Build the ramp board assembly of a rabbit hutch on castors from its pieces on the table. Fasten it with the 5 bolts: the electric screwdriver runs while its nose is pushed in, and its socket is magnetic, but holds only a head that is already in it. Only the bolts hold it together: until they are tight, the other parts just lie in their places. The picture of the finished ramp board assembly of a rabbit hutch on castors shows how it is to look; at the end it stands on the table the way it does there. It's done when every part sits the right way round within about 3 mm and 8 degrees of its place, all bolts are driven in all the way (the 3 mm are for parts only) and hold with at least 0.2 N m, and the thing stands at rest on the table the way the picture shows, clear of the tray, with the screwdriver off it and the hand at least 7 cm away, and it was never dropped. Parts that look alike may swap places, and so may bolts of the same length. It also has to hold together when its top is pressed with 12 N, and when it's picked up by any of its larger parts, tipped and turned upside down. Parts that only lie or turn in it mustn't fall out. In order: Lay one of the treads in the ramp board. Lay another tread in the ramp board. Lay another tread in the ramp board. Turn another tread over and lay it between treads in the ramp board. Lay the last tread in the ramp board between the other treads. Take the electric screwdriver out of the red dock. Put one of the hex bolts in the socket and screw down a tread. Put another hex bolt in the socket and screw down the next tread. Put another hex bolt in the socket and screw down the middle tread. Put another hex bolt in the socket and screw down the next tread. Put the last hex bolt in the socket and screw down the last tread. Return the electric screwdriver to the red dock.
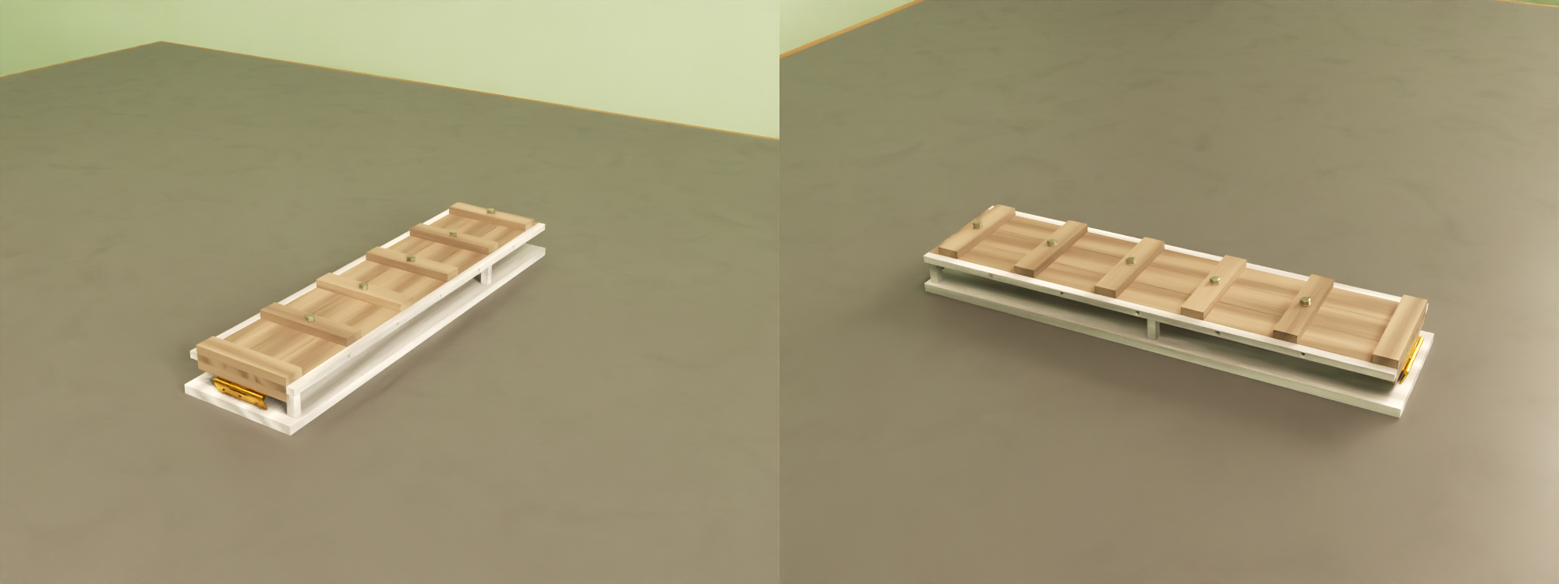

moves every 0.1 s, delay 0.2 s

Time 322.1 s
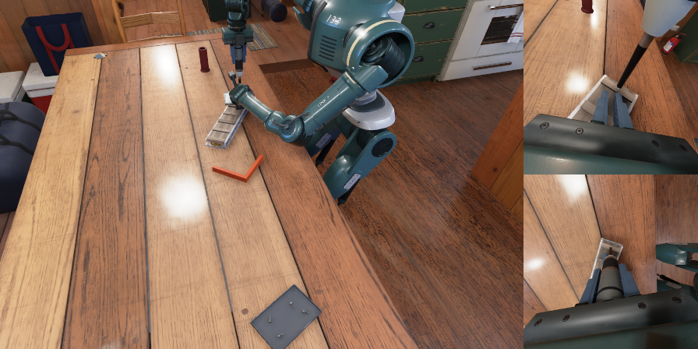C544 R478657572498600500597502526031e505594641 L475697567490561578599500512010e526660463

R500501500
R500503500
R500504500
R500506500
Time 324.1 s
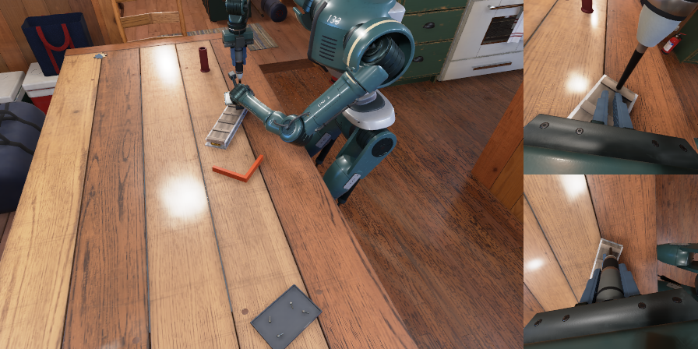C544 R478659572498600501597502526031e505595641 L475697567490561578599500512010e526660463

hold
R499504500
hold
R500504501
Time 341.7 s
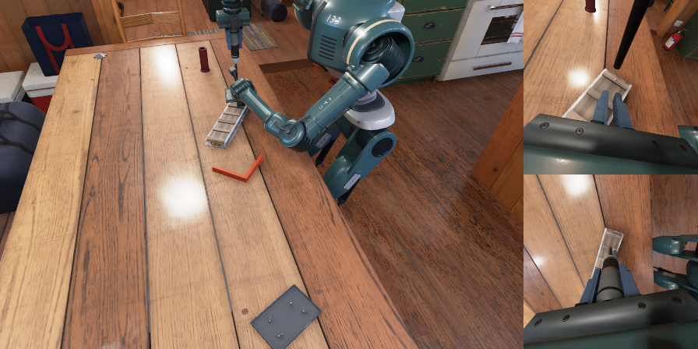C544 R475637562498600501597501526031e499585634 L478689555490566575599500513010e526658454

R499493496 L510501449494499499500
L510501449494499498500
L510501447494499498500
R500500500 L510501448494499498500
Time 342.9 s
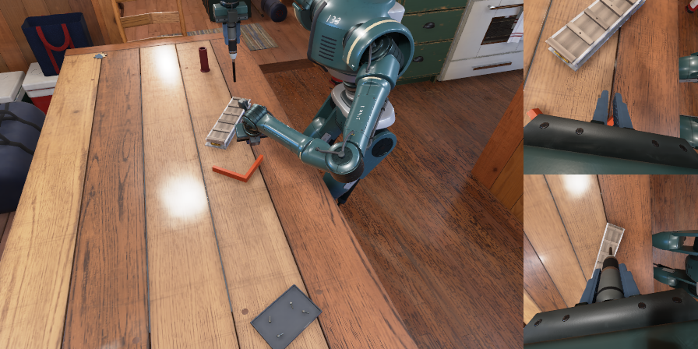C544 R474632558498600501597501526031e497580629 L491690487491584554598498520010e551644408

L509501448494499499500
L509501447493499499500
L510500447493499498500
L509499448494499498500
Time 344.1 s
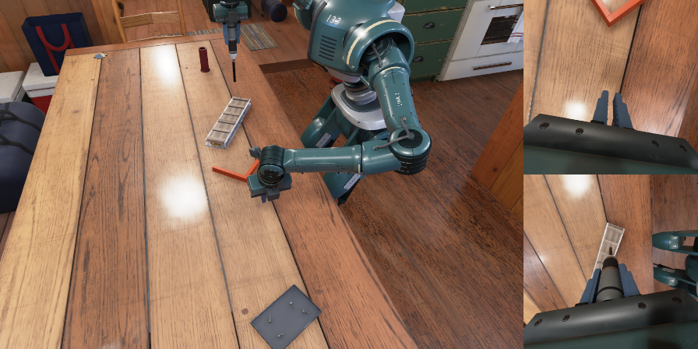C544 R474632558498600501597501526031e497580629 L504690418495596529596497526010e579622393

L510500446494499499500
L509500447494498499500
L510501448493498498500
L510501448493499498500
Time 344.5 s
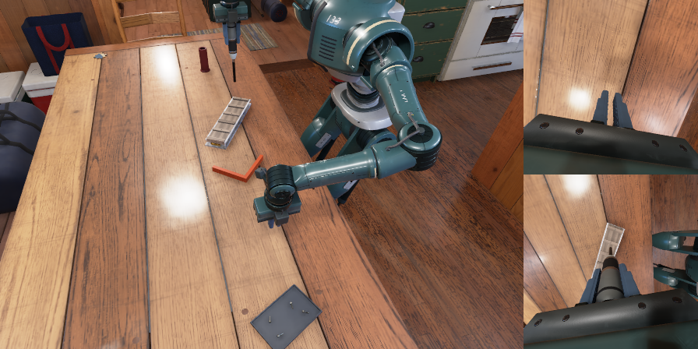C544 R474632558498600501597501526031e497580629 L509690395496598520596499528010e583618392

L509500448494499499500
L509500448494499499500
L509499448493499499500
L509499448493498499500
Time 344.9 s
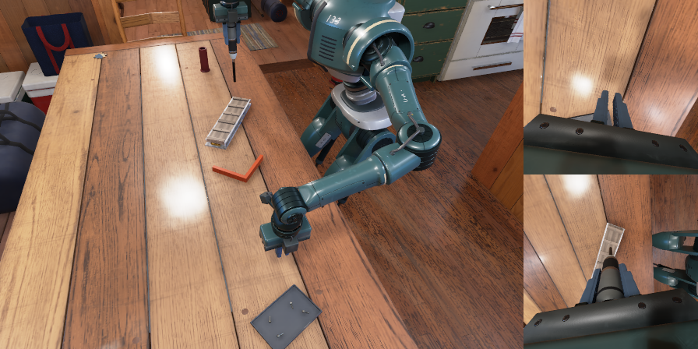C544 R474632558498600501597501526031e497580629 L513690372498599511595499530010e582618392

L509504451494498499500
L508510457495499499500
L505520471496499499500
L502529487
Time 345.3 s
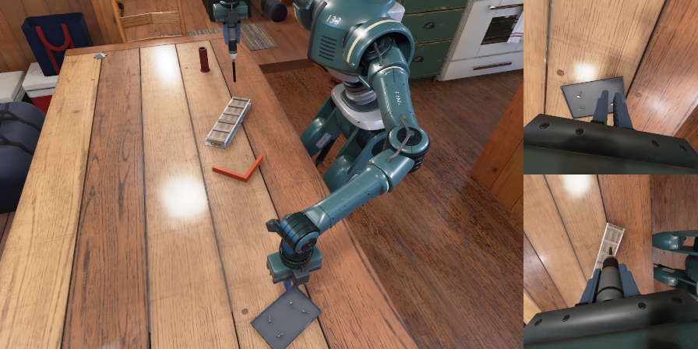C544 R474632558498600501597501526031e497580629 L517691350499600503595500532010e577620393

L500527497
L500519500
R500499500 L500512500499500500500
L500509500
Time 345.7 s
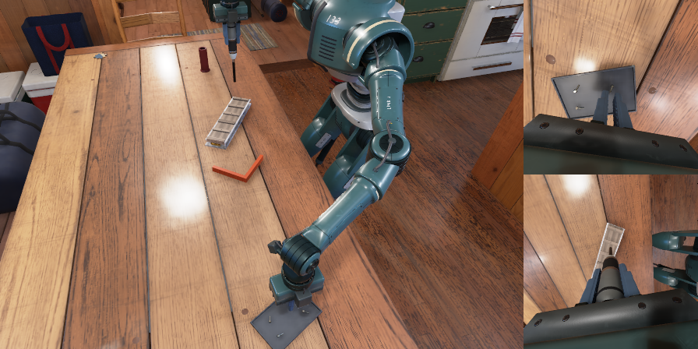C544 R474632558498600501597501526031e497580629 L518702345500600500594500533010e570626395

L500506500
hold
hold
hold
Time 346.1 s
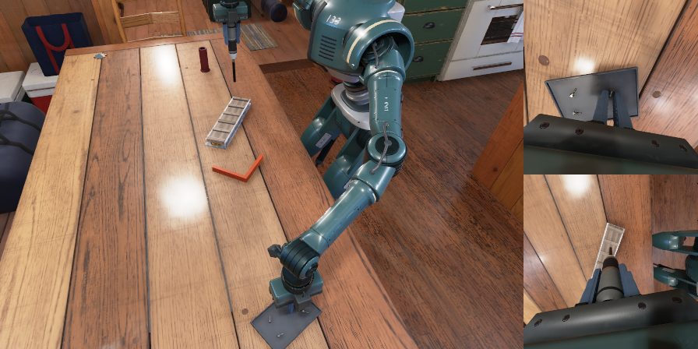C544 R474632558498600501597501526031e497580629 L518705345500600500594500533010e568628396

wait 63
L500500500500502500500
L499501500500503500500
L499501500500503500500
L500501500500502500500
L500501500
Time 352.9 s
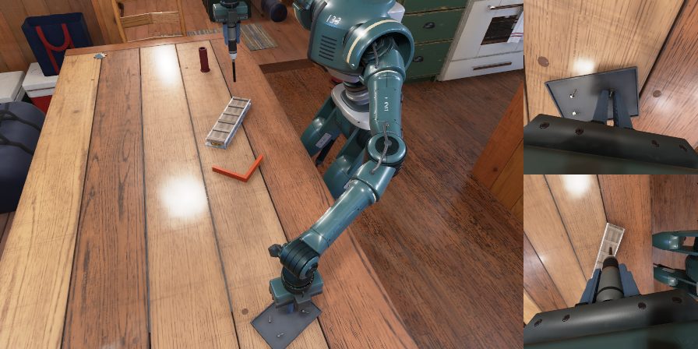C544 R474632558498600501597501526031e497580629 L518705345500600500595500531010e568628396

hold
hold
L500501500500501500497
hold
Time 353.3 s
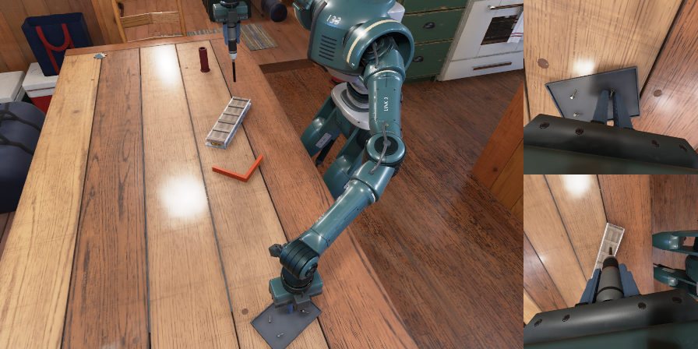C544 R474632558498600501597501526031e497580629 L518705345500600500596500529010e568628396

L501501500500500500497
hold
hold
hold
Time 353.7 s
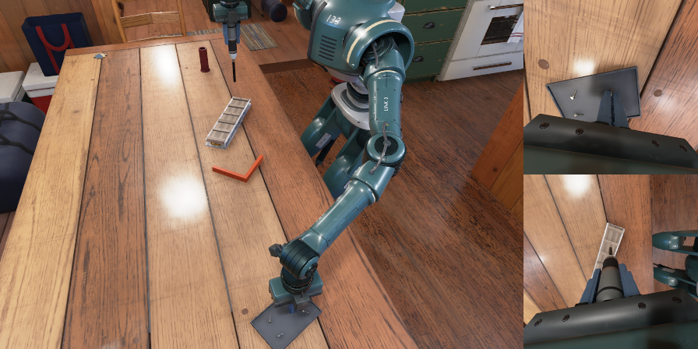C544 R474632558498600501597501526031e497580629 L518705345500600499596500528002e568628396

hold
L500501500500500499504
hold
L500501500500500500500
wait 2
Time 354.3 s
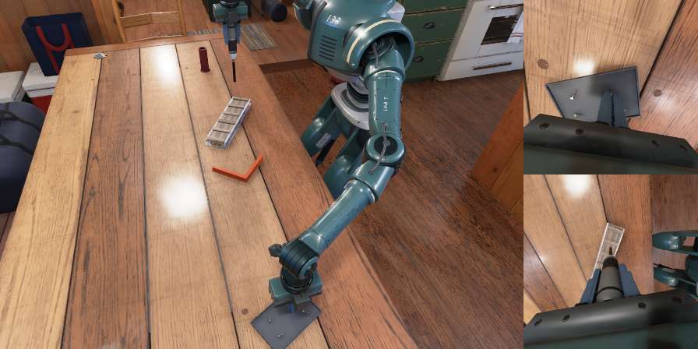C544 R474632558498600501597501526031e497580629 L518705345501600499596500528002e568628396

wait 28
R500499499500499500500 L500496500
R500499500500497500500 L500488499
R501499500500494500500 L500477501
R501499500500491500500 L499467506501500500500
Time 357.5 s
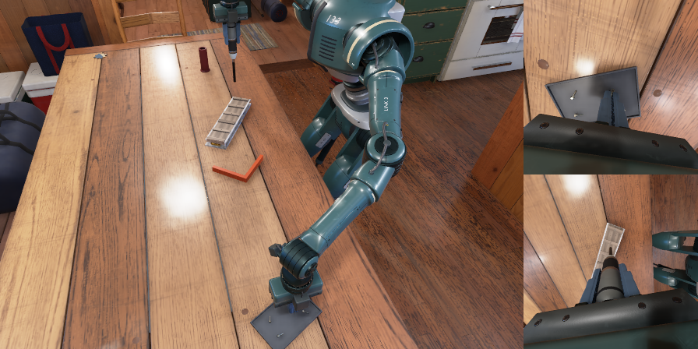C544 R474632558498600501596501526031e497580629 L518705345500600500596500528002e568628396

R502499500500488500500 L496469518504500501500
R502499500500486500500 L493479534507501501500
R502499499500484500500 L491489547509502501500
R502499499500483499500 L490495551510502501500e512492498
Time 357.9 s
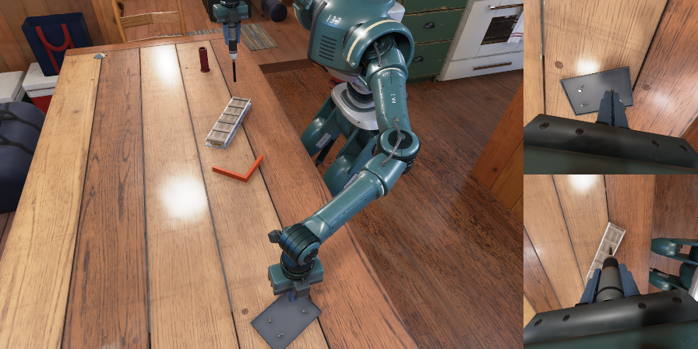C544 R474632558498600500592501538031e496581629 L517693348499600502596500528002e574622393

R502499499500483499500 L490499553511501501500
R502499499500485500500 L489500553511501502500
R502499500500487500500e501498501 L490499553511502502500
R502499500500490500500 L490498553510502501500
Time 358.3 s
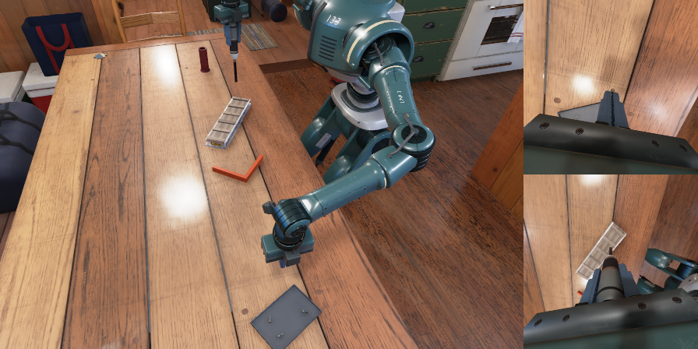C544 R475632558499600500580501560031e496582629 L513690370498599515597498526002e580619392

R501499500500493500500 L490498552510501501500
R500500500500496500500 L489500552511501502500
R500499500500498500500 L489499552511501502500
L490498552510502501500
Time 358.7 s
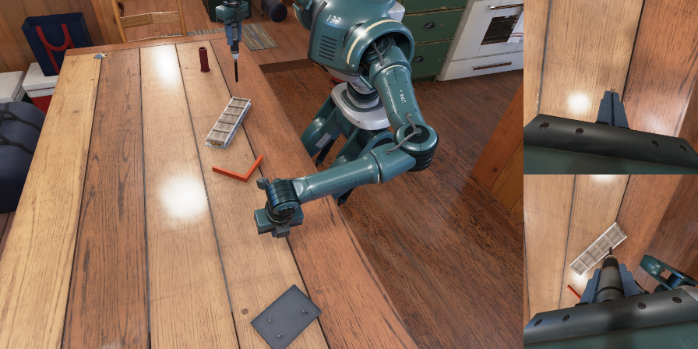C544 R476632558499600500569501572031e496582630 L508689392497596529597496523002e581619393

L490497553510502501500
L489497552510501502500
L489497551510501502500
L489497551510502502500
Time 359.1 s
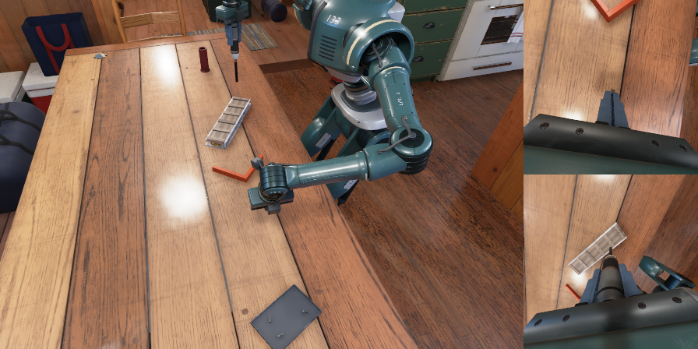C544 R476632558499600500568501573031e496582630 L504688415495590544598495520002e579622393

L489498552510502502500
L489498551510501501500
L490498550510501501500
L490498551510502502500e484513507
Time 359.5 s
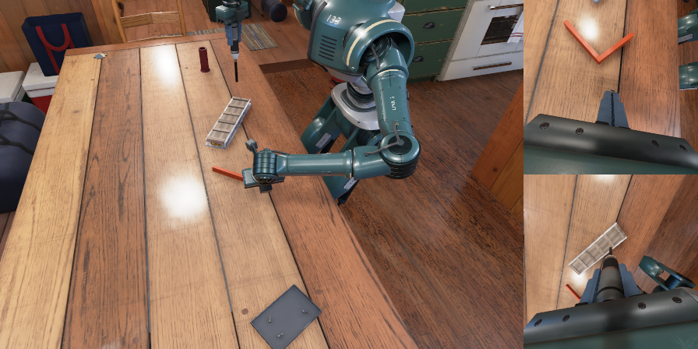C544 R476632558499600500568501573031e496582630 L499687438494582556598495517002e575627395

L490497550510502502500
L491497550510501502500
L491497550510501501500
L490496551510501501500
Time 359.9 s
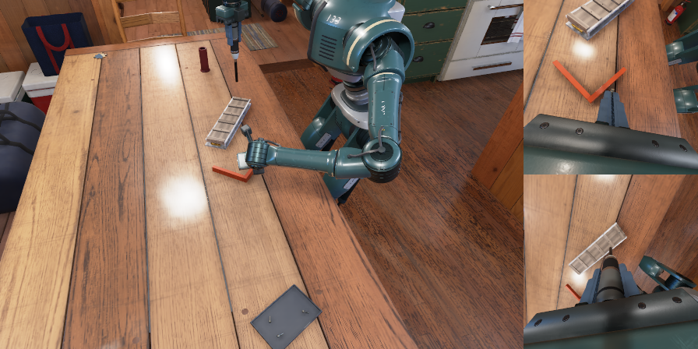C544 R476632558499600500568501573031e496582630 L494686460494573568599495514002e567634398

L489496550509501502500
L489497550510502502500
L489497549510502502500
L489497551510501501500
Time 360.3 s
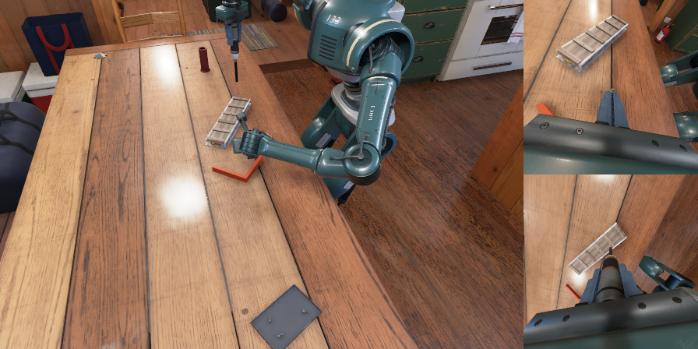C544 R476632558499600500568501573031e496582630 L489685482494562578599495512002e559642404

L489496551509501501500
L490496551509501502500
L490496551510501502500
L490497550510501502500
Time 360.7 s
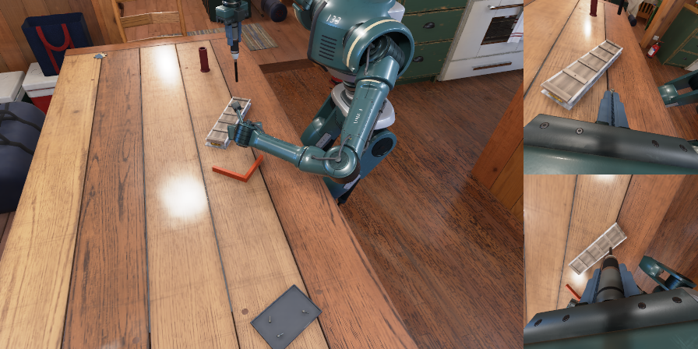C544 R476632558499600500568501573031e496582630 L485684504495550586600495508002e550651415

L490497550510501502500
L491497550510501502500
L491496550510501502500
L490496550509501501500
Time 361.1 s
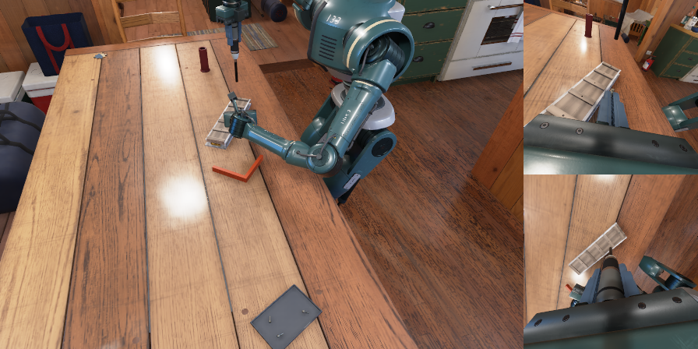C544 R476632558499600500568501573031e496582630 L480682526496536593600497505002e542659429

L490497547509501501500
L490498542508501502500
R500503500 L492498533506501501500
R500508500 L495498522504500501500
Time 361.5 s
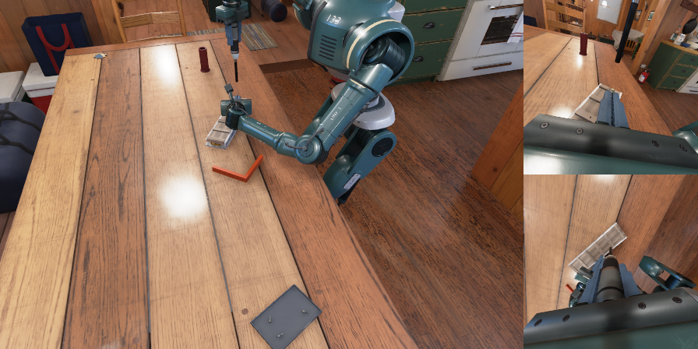C544 R476632558499600500568501573031e496582630 L476681548498523597600498503002e536665447

R501510500 L498499510
R501509499 L500500503501500500500
R500506500 L500500500
hold
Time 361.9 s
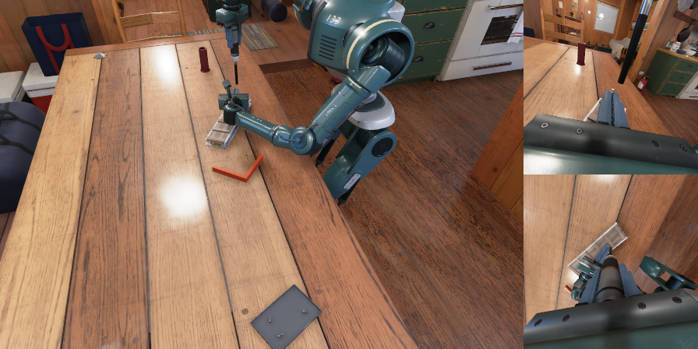C544 R476635558499600500568501573031e496583630 L473680558498516599600500502002e534666458

R501500500
hold
hold
hold
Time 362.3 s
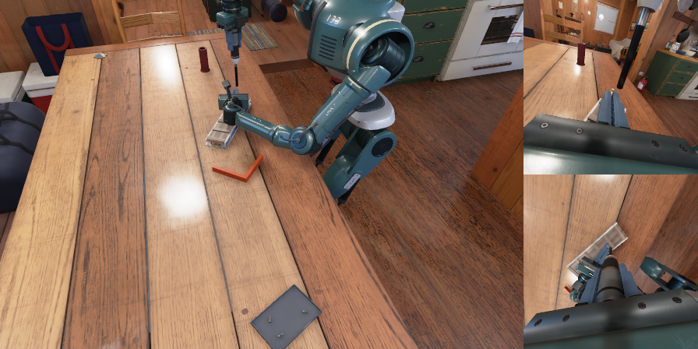C544 R476637558499600500568501573031e496583630 L473680558498516599600500502002e534666458

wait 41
R498499500
R496500500
R494501500
R494502500
R496502500
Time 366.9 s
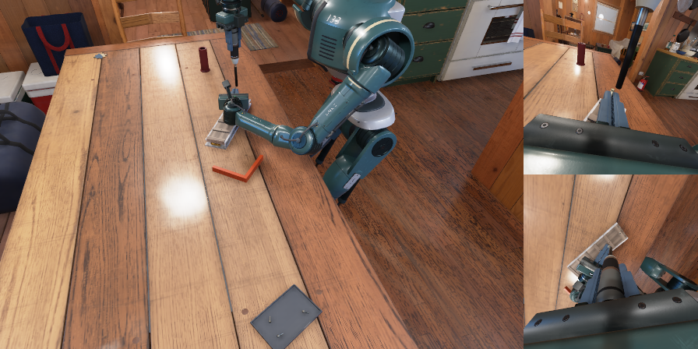C544 R475637558499600500568501573031e495584630 L473680558498516599600500502002e534666458

hold
R500501500
R500502500
hold
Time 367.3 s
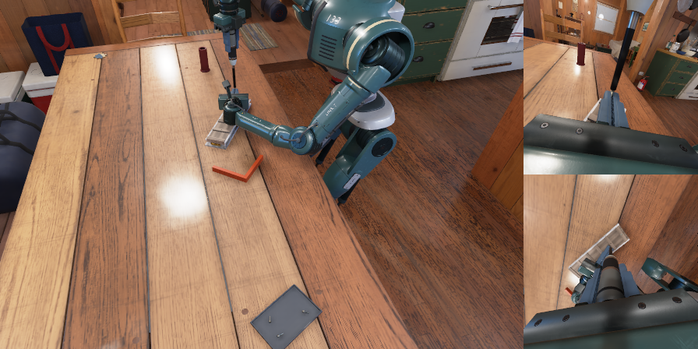C544 R473638558499600500568501573031e495584629 L473680558498516599600500502002e534666458

R500500500
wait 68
L500500500500500500514
L500500500500500500508
hold
hold
hold
hold
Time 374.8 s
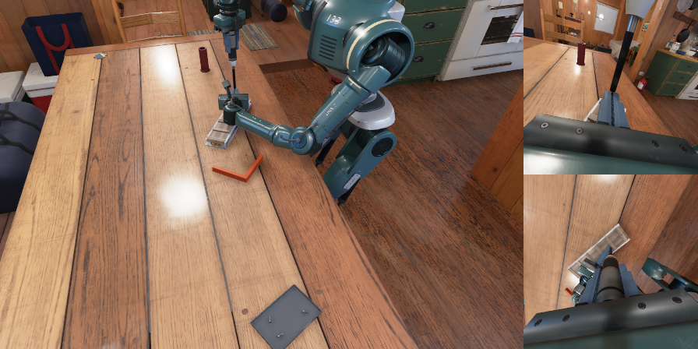C544 R473639558499600500568501573031e495584629 L473680558498516599600500502002e534666458

L500500499
L500499493
R500500500 L500500487498500500500
R501506500 L500506487491500500500
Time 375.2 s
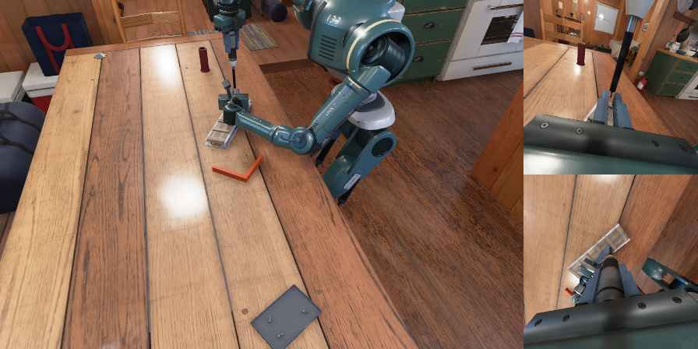C544 R473639558499600500568501573031e495584629 L473680558498516599600500502010e534666458

R501514500 L499513491484500500500
R501521500 L497519495477500500500
R501524500499500501500 L496523498474500500500
R501525501 L496524499475500500500
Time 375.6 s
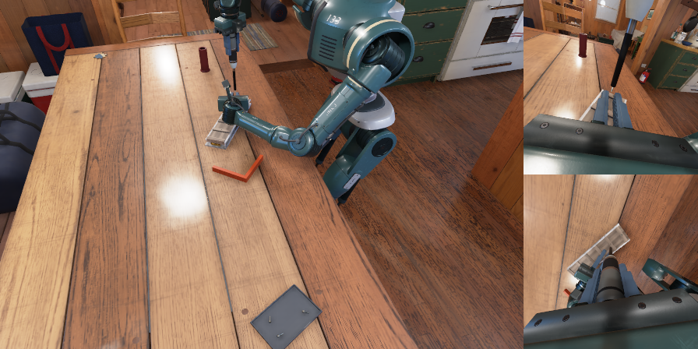C544 R474642558499600500568501573031e495586629 L473683553498528596600500502010e532663452

R501522501 L498522499480500499500
R501516500e499503499 L499518499489500500500
R501510500 L499515499496500500500
L500511500
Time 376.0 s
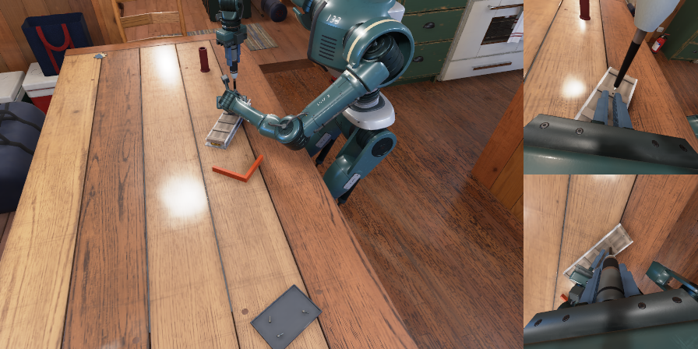C544 R474653558498600499568502573031e494590630 L472693553499559581600500502010e522653452

L501507501
R500499500
hold
hold
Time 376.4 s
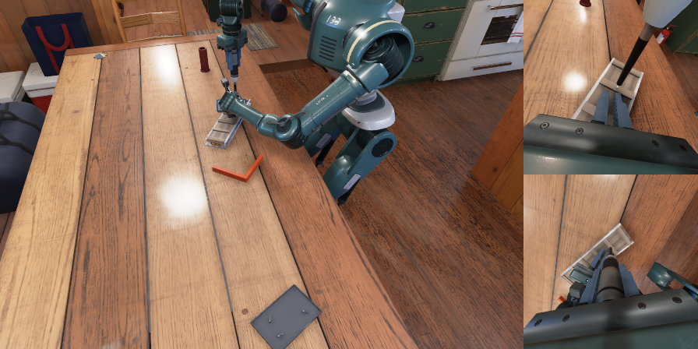C544 R474655558498600499568502573031e494590630 L472697553498562579600500502010e522653453

hold
hold
hold
hold
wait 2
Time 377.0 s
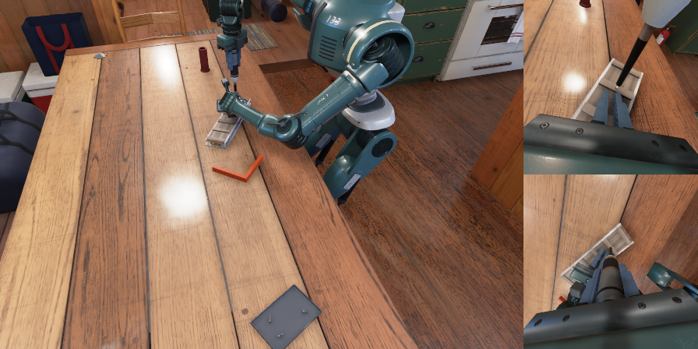C544 R474655558498600499568502573031e494590630 L472697553498562579600500502010e522654453

hold
hold
hold
hold
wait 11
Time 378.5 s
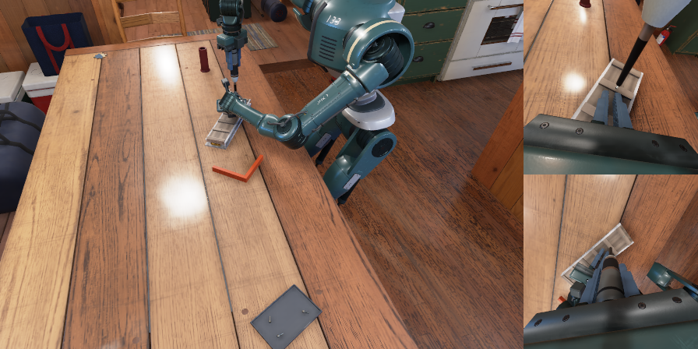C544 R474655558498600499568502573031e494590630 L472697553498561579600500502010e522654453

hold
hold
hold
hold
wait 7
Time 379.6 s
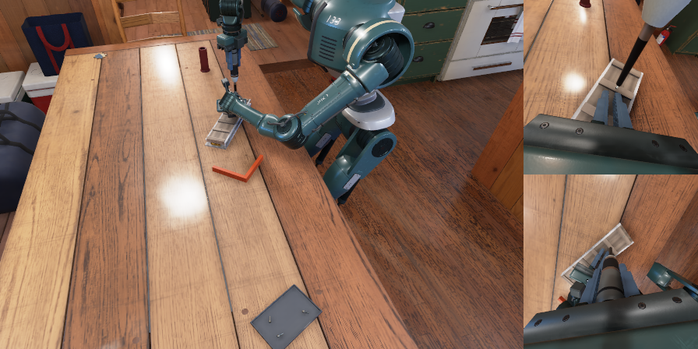C544 R474655558498600499568502573031e494590630 L472697553498561579600500502010e522654453

hold
R500501500
R500502500
R500502500
R499501500
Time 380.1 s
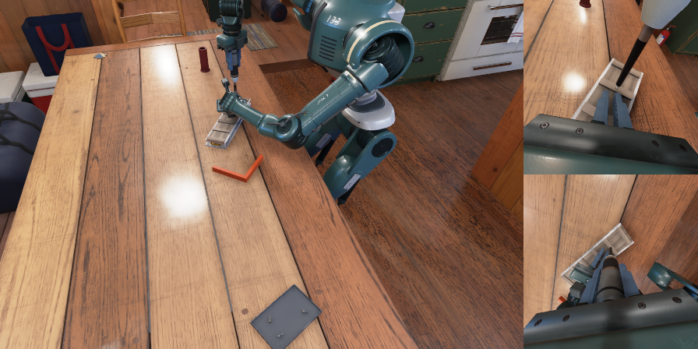C544 R474656558498600499568502573031e494590630 L472697553498561579600500502010e522654453

hold
R500500500
hold
hold
hold
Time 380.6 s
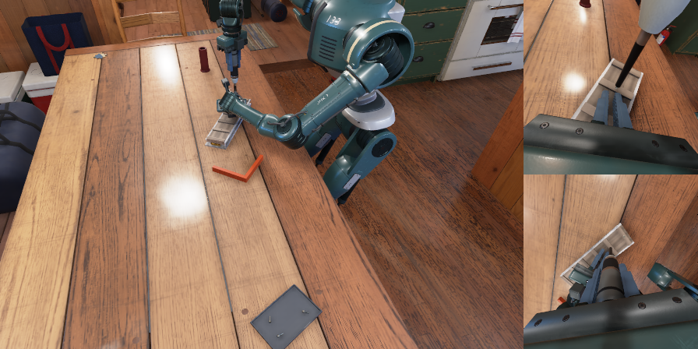C544 R474656558498600499568502573031e494591630 L472697553498562579600500502010e522654453

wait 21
R500501500
R500503500
R500503500
R500502500
R500502500
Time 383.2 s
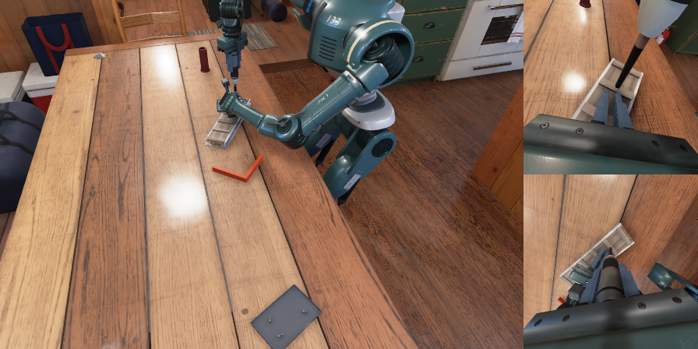C544 R474657558498600499568502573031e493591630 L472697553498562579600500502010e522654453

R500503500
R500505500
R500506500
R500506500
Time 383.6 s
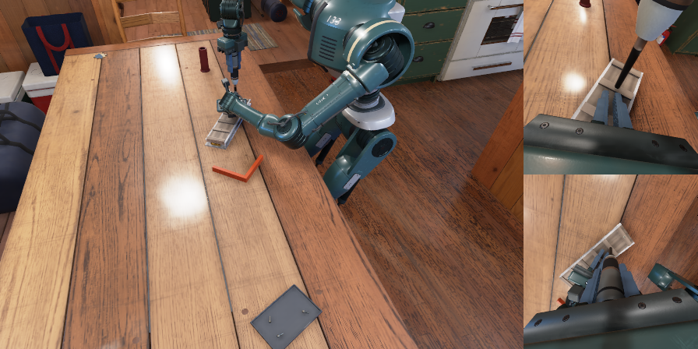C544 R474658558498600499568502573031e493591630 L472697553498562579600500502010e522654453

hold
R499504501
hold
R500504500
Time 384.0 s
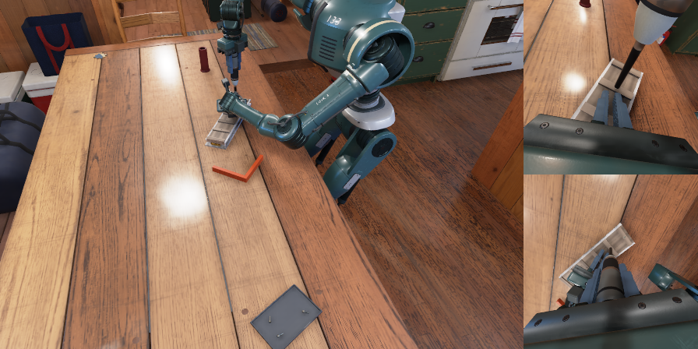C544 R474659558498600500568502573031e493592629 L472697553498562579600500502010e522654453

R500504500
hold
hold
hold
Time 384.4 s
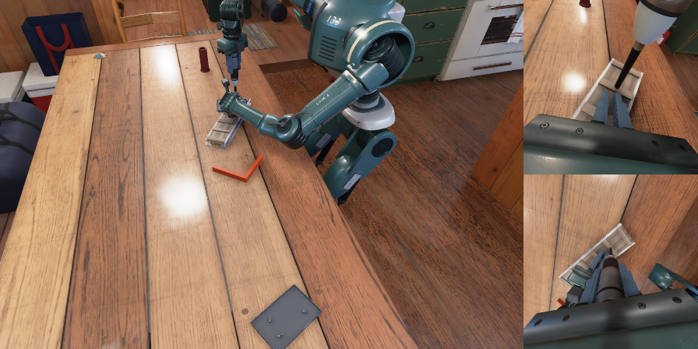C544 R474659558498600499568502573031e493592629 L472697553498562579600500502010e522654453

hold
hold
hold
R500504500
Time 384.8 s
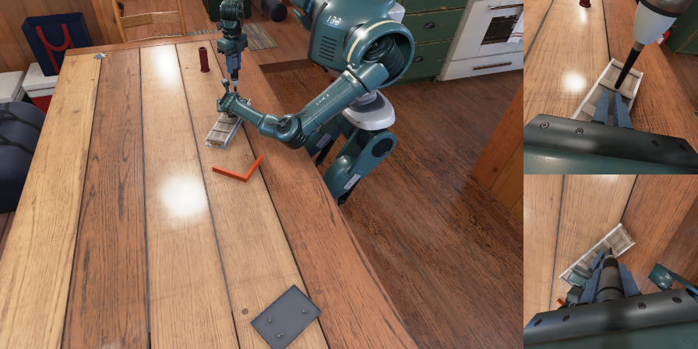C544 R474659558498600499568502573031e493592630 L472697553498562579600500502010e522654453

hold
R500505500
hold
hold
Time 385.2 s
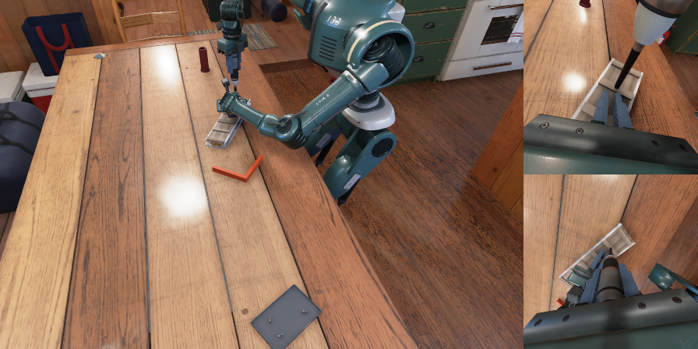C544 R474659558498600499568502573031e493592629 L472697553498562579600500502010e522654453

hold
hold
hold
hold
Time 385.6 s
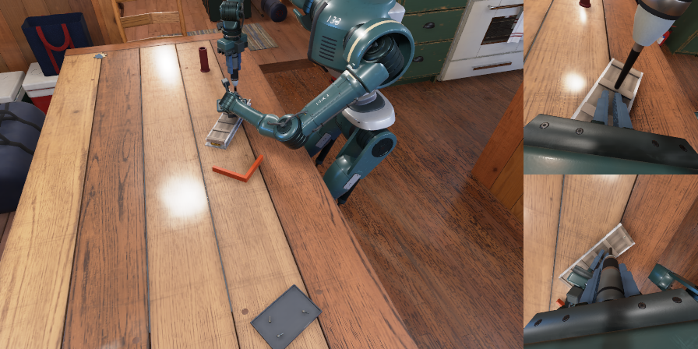C544 R474659558498600499568502573031e493592629 L472697553498562579600500502010e522654453

hold
hold
hold
hold
